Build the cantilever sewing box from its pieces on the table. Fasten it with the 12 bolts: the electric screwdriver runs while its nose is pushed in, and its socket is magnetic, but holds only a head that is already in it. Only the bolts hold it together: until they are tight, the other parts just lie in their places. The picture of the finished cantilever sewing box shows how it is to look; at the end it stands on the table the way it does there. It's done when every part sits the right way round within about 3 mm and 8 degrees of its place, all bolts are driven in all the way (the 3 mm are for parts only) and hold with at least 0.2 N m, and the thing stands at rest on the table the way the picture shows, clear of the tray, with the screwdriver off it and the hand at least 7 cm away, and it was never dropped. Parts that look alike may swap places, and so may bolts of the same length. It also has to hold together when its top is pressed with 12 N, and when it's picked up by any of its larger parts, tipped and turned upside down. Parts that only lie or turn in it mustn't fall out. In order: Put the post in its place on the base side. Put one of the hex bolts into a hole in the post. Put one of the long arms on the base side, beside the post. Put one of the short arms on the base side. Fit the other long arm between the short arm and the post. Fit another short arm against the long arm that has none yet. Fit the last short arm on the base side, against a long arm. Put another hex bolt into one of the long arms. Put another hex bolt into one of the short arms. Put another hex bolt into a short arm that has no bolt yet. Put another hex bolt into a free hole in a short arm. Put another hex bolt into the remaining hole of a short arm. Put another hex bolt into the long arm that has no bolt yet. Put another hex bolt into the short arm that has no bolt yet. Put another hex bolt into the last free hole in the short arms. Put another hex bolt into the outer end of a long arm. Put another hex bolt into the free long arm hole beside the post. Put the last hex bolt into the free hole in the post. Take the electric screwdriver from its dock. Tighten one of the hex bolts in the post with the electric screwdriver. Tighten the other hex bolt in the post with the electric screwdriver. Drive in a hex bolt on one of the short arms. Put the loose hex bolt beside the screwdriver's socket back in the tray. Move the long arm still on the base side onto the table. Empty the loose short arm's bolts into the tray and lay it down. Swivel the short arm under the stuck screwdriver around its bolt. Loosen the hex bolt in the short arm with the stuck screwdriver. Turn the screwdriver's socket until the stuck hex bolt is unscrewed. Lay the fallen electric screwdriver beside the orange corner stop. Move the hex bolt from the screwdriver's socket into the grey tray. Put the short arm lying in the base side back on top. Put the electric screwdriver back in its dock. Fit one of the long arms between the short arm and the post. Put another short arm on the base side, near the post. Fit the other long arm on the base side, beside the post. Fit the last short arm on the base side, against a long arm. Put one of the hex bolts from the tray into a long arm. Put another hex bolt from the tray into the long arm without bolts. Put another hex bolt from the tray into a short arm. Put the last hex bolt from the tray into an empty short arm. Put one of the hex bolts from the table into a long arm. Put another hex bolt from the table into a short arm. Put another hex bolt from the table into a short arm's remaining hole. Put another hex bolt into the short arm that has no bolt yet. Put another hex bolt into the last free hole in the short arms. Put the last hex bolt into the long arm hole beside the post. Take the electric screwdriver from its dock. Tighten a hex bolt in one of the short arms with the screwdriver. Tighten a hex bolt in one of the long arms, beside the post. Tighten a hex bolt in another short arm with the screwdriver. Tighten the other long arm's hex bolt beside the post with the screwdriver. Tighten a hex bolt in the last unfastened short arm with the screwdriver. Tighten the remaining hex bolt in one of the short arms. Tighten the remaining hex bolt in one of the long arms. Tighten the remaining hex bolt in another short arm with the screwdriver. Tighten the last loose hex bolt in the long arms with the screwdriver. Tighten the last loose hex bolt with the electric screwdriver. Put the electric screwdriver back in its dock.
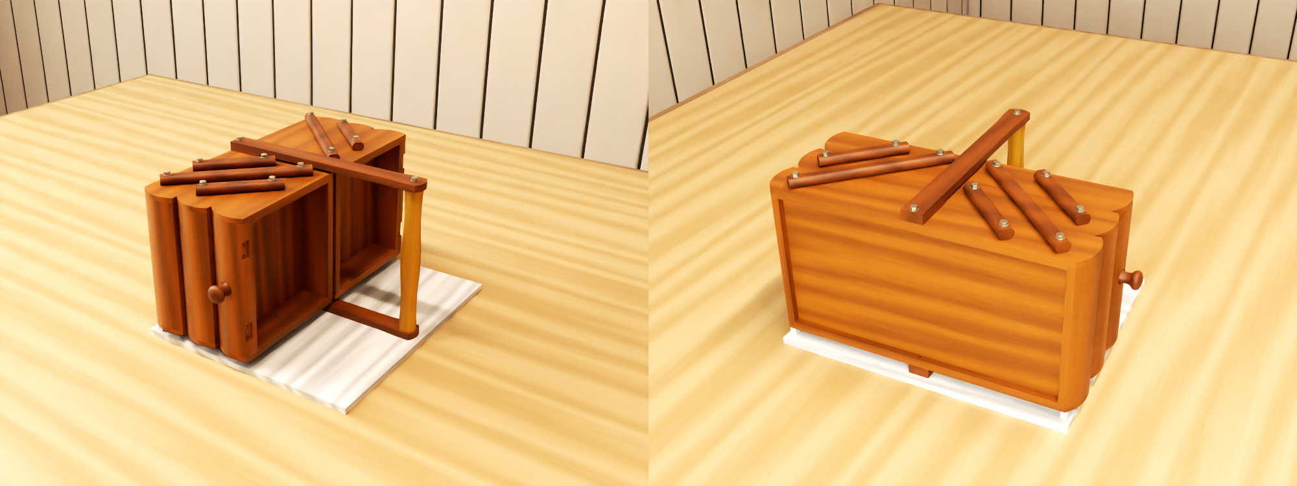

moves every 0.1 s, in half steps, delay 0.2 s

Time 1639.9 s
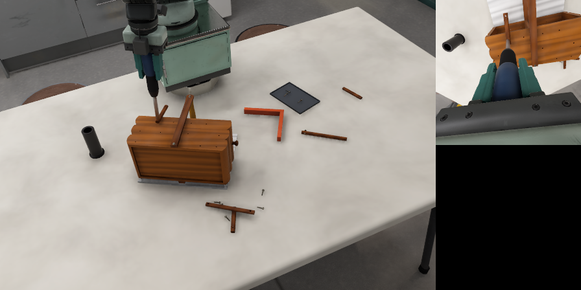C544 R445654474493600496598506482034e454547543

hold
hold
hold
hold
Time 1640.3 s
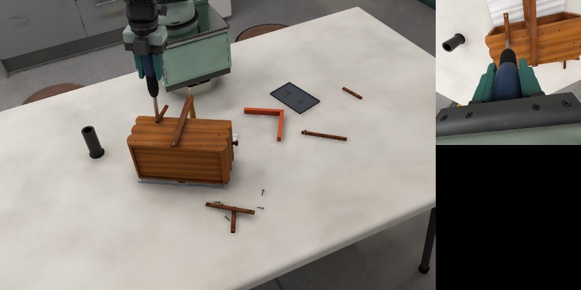C544 R445654474493600496598506482034e454547543

hold
hold
hold
hold
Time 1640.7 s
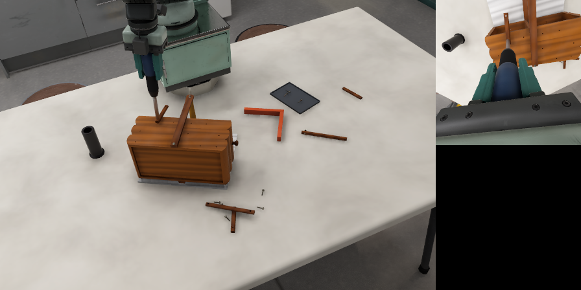C544 R445654474493600496598506482034e454547543

hold
hold
hold
hold
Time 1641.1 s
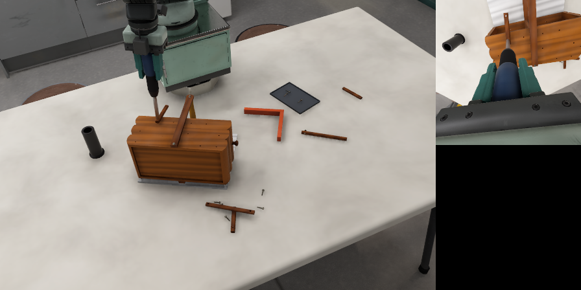C544 R445654474493600496598506482034e454547543

hold
hold
hold
hold
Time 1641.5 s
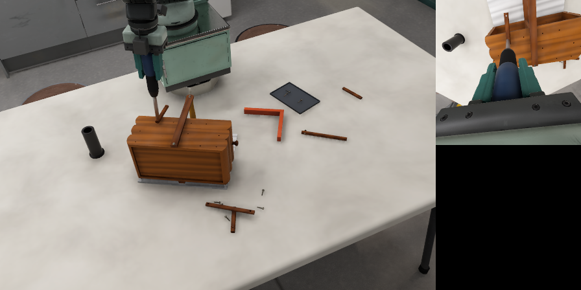C544 R445654474493600496598506482034e454547543

R501518504493500496500
hold
hold
hold
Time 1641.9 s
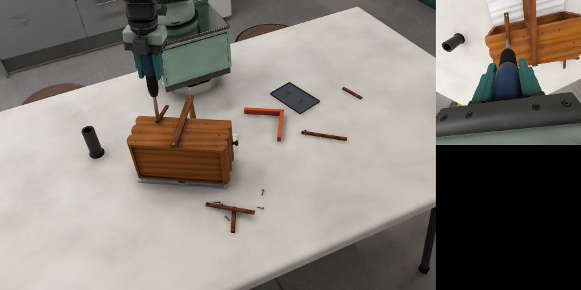C544 R444654474494600495598506482034e453547543

hold
hold
hold
hold
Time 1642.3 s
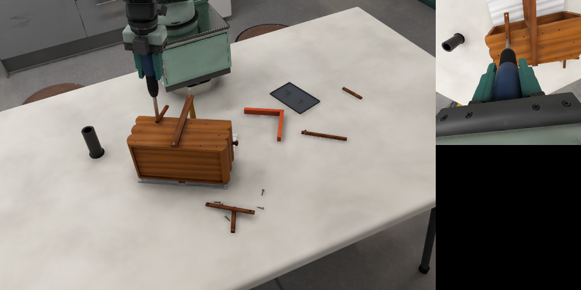C544 R445654474493600495598506482034e453547543

hold
hold
hold
hold
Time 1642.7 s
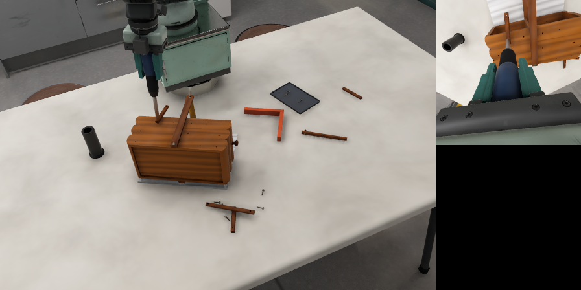C544 R445654474493600495598506482034e453547543

hold
hold
hold
hold
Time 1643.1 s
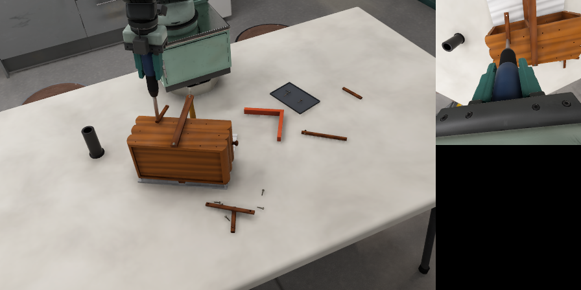C544 R444654474493600495598506482034e453547543

hold
hold
hold
hold
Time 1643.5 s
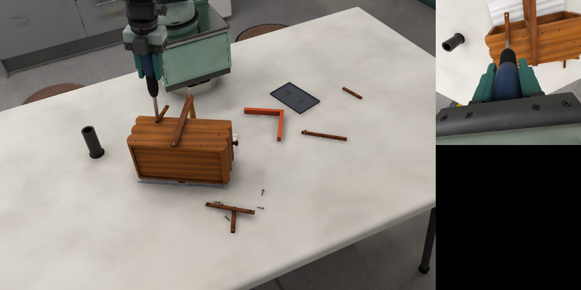C544 R445654474493600495598506482034e453547543

hold
hold
hold
hold
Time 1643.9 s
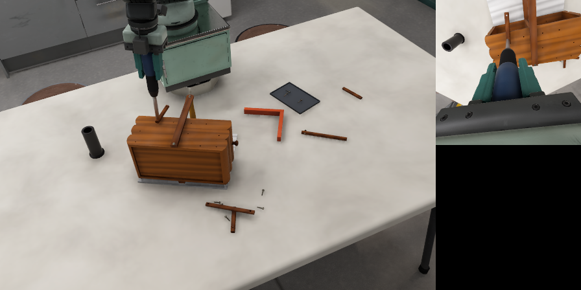C544 R445654474493600495598506482034e453547543

hold
hold
R501518504
R501518504495498494500
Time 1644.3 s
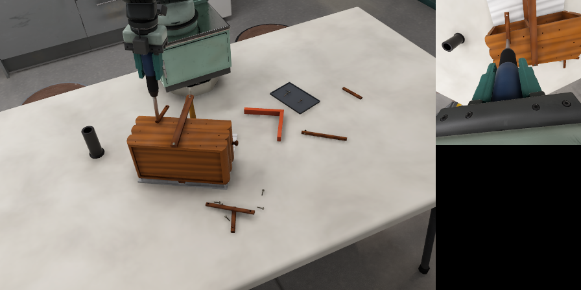C544 R444654474493600495598506482034e453547543

hold
hold
hold
hold
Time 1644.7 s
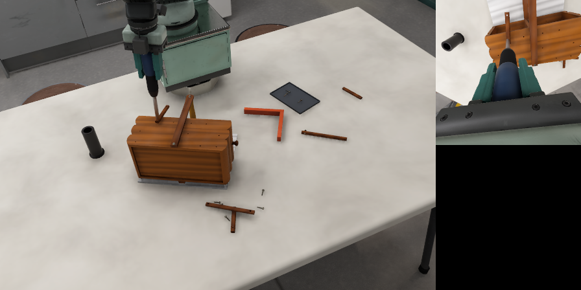C544 R444654475494600495598505483034e453547543

hold
hold
hold
hold
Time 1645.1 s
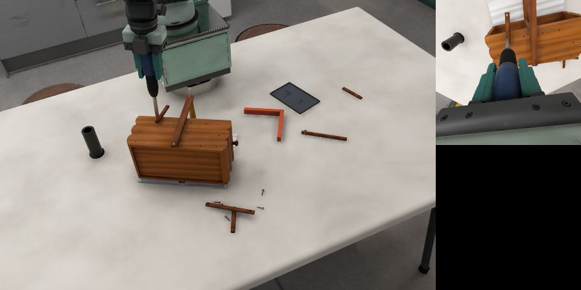C544 R444654475494600495598505483034e453547543

hold
hold
hold
hold
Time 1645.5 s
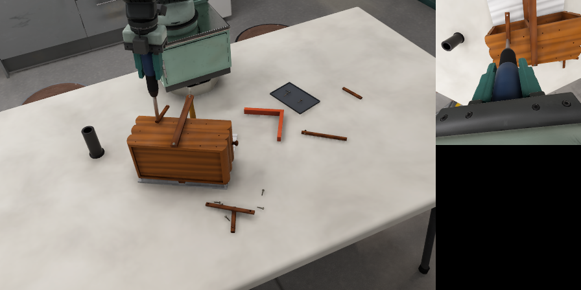C544 R444654475494600495598505482034e453547543

hold
hold
hold
hold
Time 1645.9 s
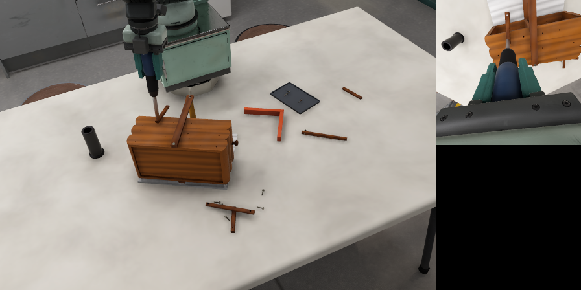C544 R444654475494600495598505483034e453547543

hold
hold
hold
hold
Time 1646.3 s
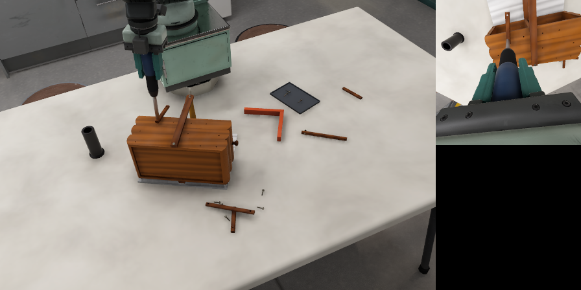C544 R444654475494600495598505483034e453547544

hold
hold
R503518506
hold
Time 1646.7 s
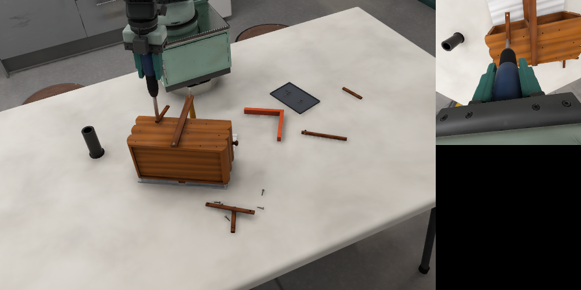C544 R444654475493600495598505483034e453547544

hold
hold
hold
hold
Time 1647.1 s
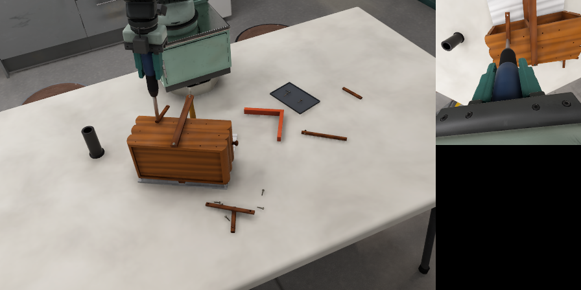C544 R444654475493600494598505483034e453547544

hold
hold
hold
hold
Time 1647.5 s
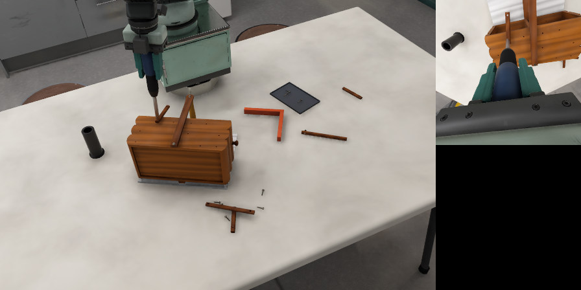C544 R444654475494600494598505483034e453547544

hold
R504518504496500493500
hold
hold
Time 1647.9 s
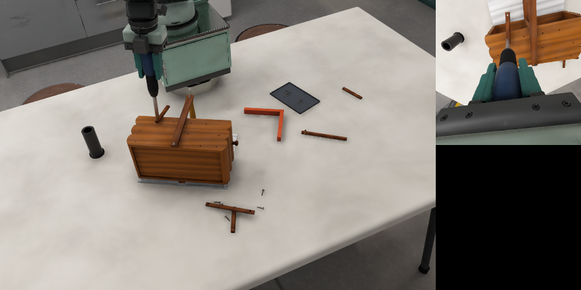C544 R444654475494600494598505482034e453547544

hold
hold
hold
hold
hold
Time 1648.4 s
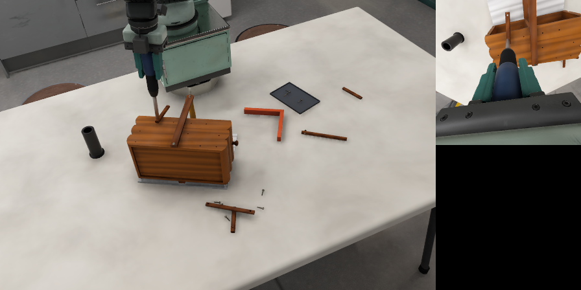C544 R444654475493600494598505482034e453547544

hold
R501518504
hold
hold
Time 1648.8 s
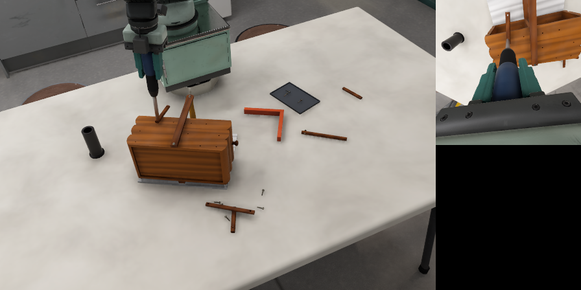C544 R444654475494600494598505482034e453547544

R504518504
hold
hold
hold
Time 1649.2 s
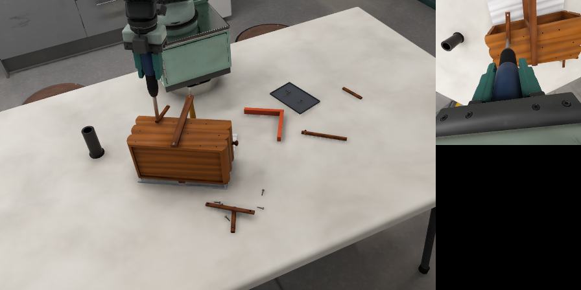C544 R444654475494600494598505482034e453547544

hold
hold
hold
hold
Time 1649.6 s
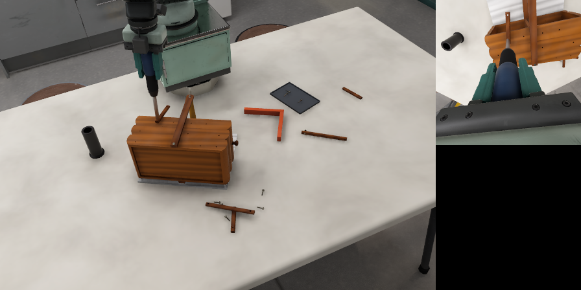C544 R444654475494600494598505482034e453547544

hold
hold
hold
hold
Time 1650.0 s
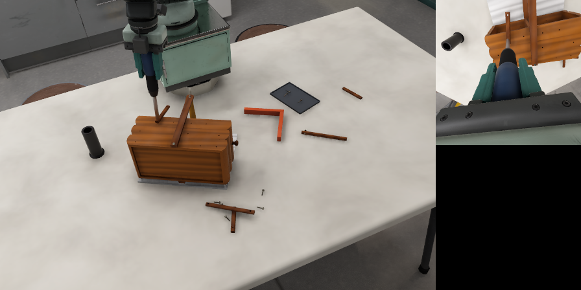C544 R444654475494600494598505482034e453547544

hold
R503518506
hold
R503518506497500491500
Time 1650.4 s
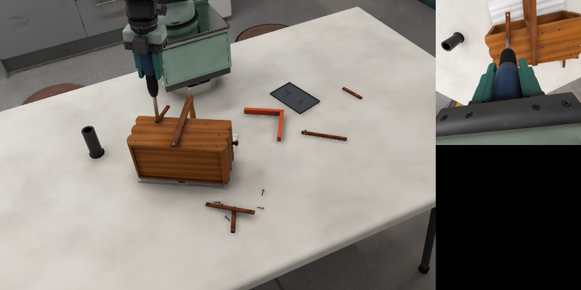C544 R444654475494600494598505482034e453547544

hold
hold
R504518504
hold
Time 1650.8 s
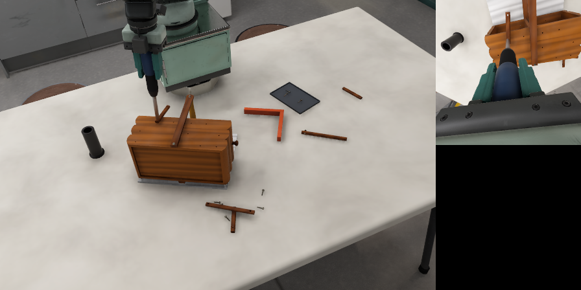C544 R444654475494600493598505482034e453547544

hold
hold
hold
hold
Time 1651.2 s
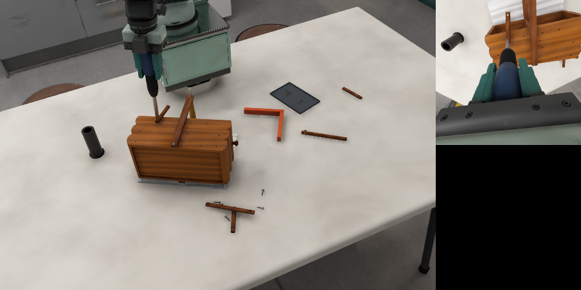C544 R444654475494600494598505482034e453547544

hold
R503518506
hold
hold
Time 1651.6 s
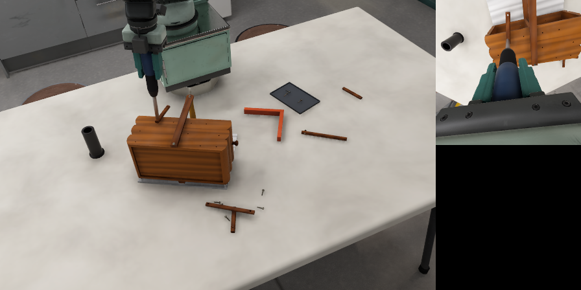C544 R444654475494600494598505482034e453547544

hold
hold
hold
hold
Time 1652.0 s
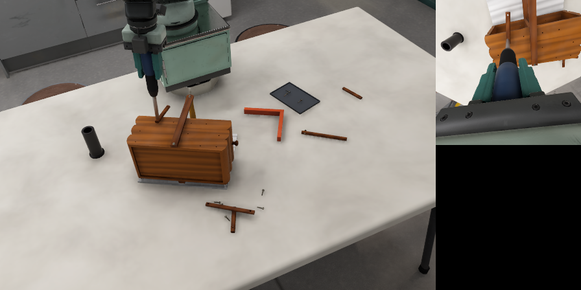C544 R444654475494600494598505482034e453547544

hold
hold
hold
hold
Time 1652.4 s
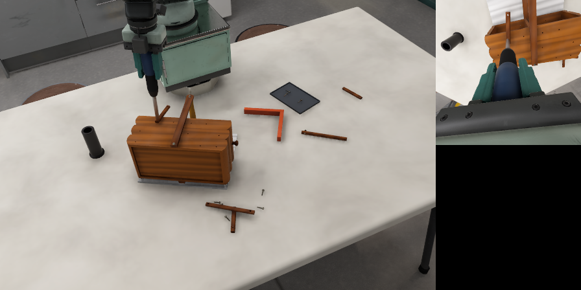C544 R444654475494600493598505482034e453547544

hold
R503518506496500493500
hold
hold
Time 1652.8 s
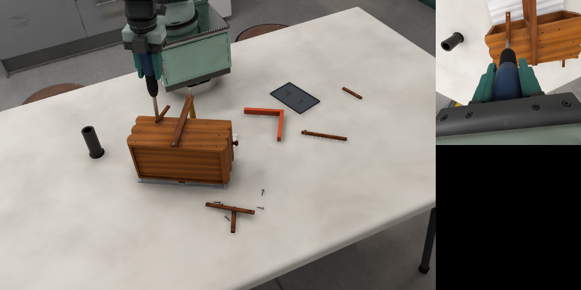C544 R444654475494600493598505482034e453547544

R504518504
hold
hold
hold
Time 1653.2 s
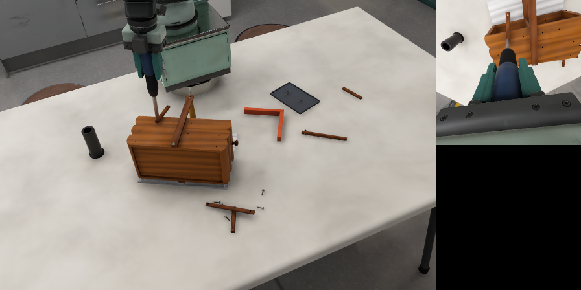C544 R444654475494600493598505482034e453547544

hold
hold
hold
hold
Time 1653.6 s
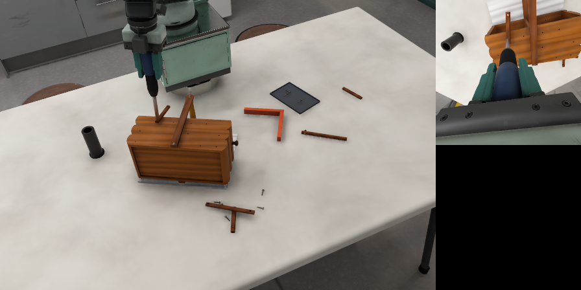C544 R444654475494600493598505482034e453547545

hold
R501518504
R500518503497500491500
hold
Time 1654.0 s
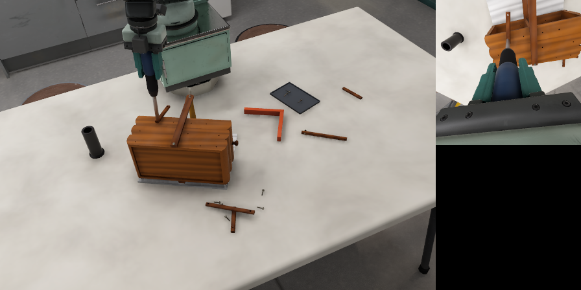C544 R444654475494600493598505482034e453547545

hold
hold
hold
hold
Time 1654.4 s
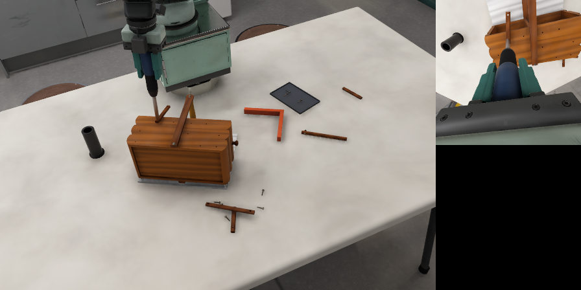C544 R444654475495600493598504482034e453547544

hold
hold
hold
hold
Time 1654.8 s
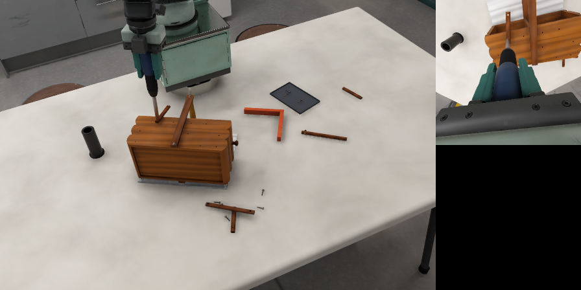C544 R444654475495600493598504482034e453547544

R503518506
hold
hold
R501518504497500491500
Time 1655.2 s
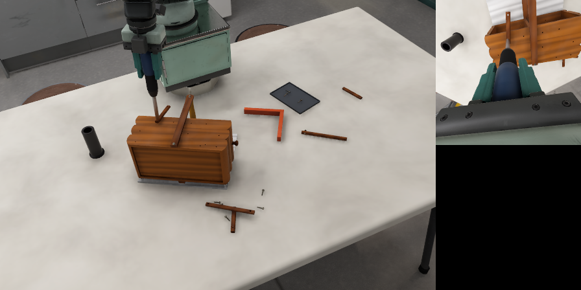C544 R444654475495600493598504482034e453547544

hold
hold
hold
hold
